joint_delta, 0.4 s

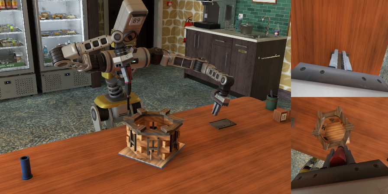R joints 119 51 -85 115 -71 92 -144, 392 -157 386, 25 16 -95, 53 -85 -1, 30. L joints 63 63 -66 77 92 -92 -85, 441 395 106, -15 -21 -96, -98 13 13, 12. Torso joints 400. Base. Camera 1688 -857 827, -80 49 -34, 52 85 1

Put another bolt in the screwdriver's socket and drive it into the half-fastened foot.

R501499501499501501500470 L473525501522457544223500 B500500500
